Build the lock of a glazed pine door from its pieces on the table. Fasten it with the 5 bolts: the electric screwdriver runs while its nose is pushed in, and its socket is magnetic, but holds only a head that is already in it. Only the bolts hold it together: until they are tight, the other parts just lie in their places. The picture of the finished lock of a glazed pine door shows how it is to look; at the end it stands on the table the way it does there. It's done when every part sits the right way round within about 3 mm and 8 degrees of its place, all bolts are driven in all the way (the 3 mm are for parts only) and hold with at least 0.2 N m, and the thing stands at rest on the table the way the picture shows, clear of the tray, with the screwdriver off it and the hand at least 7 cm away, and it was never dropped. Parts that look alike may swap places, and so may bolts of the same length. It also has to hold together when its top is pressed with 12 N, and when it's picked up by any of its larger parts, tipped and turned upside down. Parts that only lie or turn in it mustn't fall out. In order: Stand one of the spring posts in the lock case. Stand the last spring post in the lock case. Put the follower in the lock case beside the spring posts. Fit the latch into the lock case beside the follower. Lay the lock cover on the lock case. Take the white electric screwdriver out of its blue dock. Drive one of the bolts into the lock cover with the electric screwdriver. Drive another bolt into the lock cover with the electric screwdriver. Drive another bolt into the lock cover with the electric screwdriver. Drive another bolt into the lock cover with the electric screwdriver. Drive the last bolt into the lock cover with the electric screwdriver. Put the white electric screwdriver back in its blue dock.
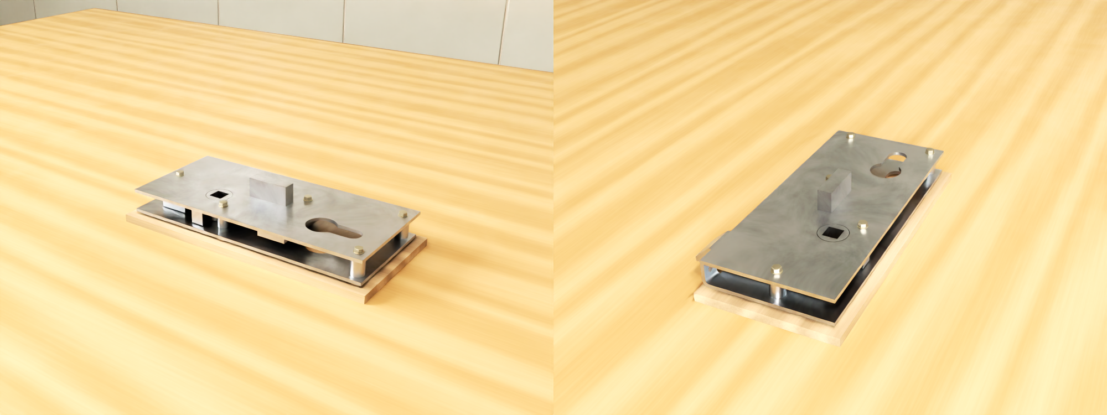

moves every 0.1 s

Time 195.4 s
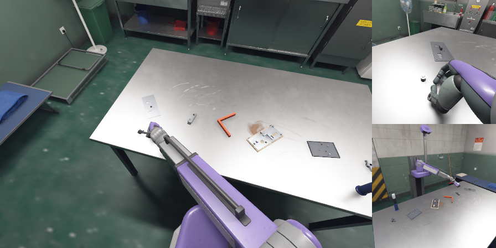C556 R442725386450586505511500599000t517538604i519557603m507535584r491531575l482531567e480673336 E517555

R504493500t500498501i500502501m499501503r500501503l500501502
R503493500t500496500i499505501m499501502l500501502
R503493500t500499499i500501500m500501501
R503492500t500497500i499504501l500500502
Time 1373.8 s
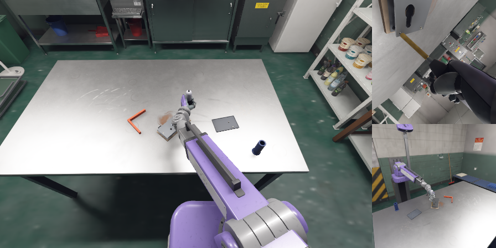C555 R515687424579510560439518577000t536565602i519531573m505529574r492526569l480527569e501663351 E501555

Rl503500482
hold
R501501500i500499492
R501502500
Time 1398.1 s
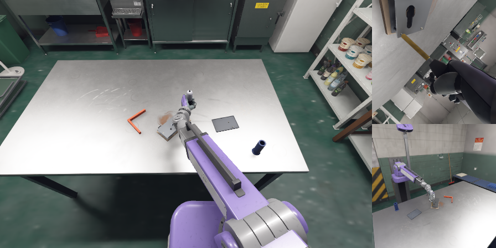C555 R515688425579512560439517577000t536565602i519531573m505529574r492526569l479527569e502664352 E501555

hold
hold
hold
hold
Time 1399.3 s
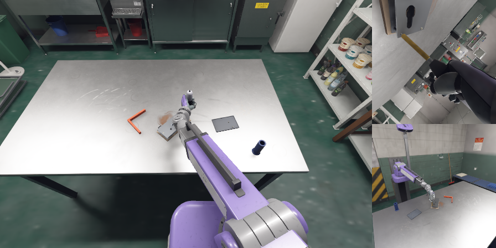C555 R515688425579512560439517577000t536565602i519531573m505529574r492526569l479527569e502664352 E501555

hold
hold
hold
hold
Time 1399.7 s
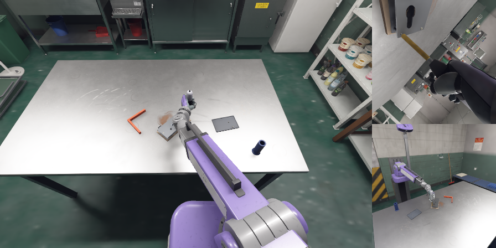C555 R515688425579512560439517577000t536565602i519531573m505529574r492526569l479527569e502664352 E501555

Rt497505497
R501502501
R501501500
R500499500i501498491
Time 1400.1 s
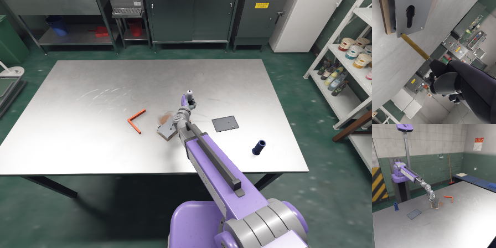C555 R515688425579512560439517577000t536565602i519531574m505529574r492526569l479527569e502663352 E501555

R500498499
R500497499
R500497499
R499497499
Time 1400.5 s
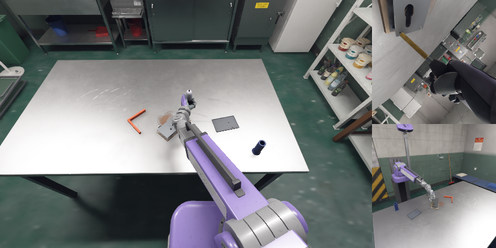C555 R515687424579510560439518577000t536565602i519531574m505529574r492526569l480527569e501663351 E501555

R499497499
R499496498
hold
hold
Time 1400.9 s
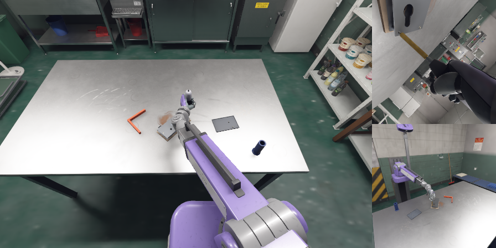C555 R514686424579509560439518577000t536565602i519531574m505529574r492526569l480527569e501663351 E501555

Rt498505497
Ri501499491
hold
hold
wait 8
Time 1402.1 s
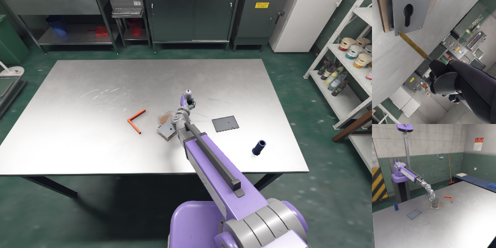C555 R514686424579509560439518577000t536565602i519531574m505529574r492526569l480527569e501663351 E501555

hold
hold
hold
hold
hold
hold
hold
hold
Ri500499491
hold
hold
hold
hold
Rt499505497
Ri501499491
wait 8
Rt498505497
hold
hold
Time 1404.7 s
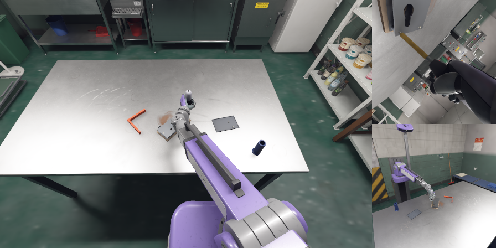C555 R514686424579509560439518577000t537565601i519531574m505529574r492526569l480527569e501663351 E501555

Rl504500483
hold
hold
Rt497505498l503500483
hold
hold
Rr500502483
hold
hold
hold
Rt498506496
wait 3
R501498500l503500484
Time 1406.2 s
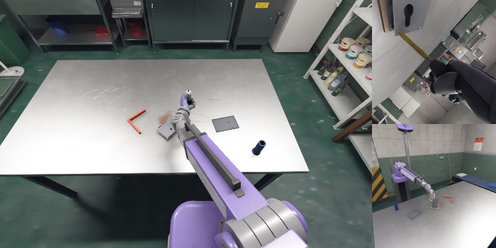C555 R514686424579509560439518577000t536565602i519531574m505529574r492526569l480527569e501663351 E501555

R502497500
R502496500
R502496500
R500495500
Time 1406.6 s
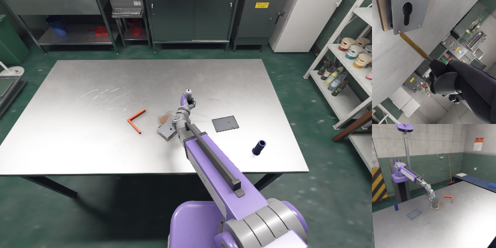C555 R515685424579509560439518577000t536565602i519531574m505529574r492526569l480527569e501662351 E501555

R499494500499499501500
R497494500i501499490
R497495501
R497496501499500500500
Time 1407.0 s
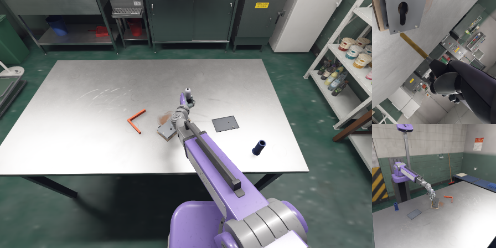C555 R513684424579510561438518577000t536565602i519531573m505529574r492526569l480527569e500661351 E501555

R499497501
R500497500l502500484
R501498500499499501500
Rt498505497
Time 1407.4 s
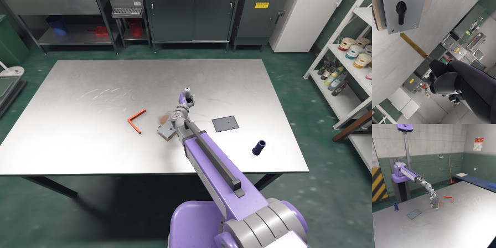C555 R513683425578510561438519576000t536565602i519531573m505529574r492526569l479527569e500660352 E501555

Rl503500484
hold
hold
hold
hold
Rl503500483
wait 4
